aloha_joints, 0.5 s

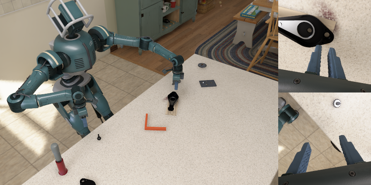R joints 77 72 -83 128 -96 88 -4, 350 -281 132, 1 1 -100, 87 -50 0, 57. L joints 79 37 -79 53 -100 88 -139, 600 337 102, 0 0 -100, -43 90 0, 14. Torso joints 357. Base. Camera 1318 -974 1199, -49 62 -61, 80 60 -4
[1.371, 0.641, -1.374, 0.924, -1.742, 1.538, -2.426, 0.13, 1.351, 1.257, -1.444, 2.229, -1.675, 1.536, -0.078, 0.51, 0.357, 0.000, 0.000, 0.000]

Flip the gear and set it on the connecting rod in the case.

[1.371, 0.642, -1.374, 0.926, -1.742, 1.538, -2.425, 0.13, 1.351, 1.257, -1.444, 2.230, -1.676, 1.537, -0.078, 0.51, 0.357, 0.005, 0.071, 0.011]
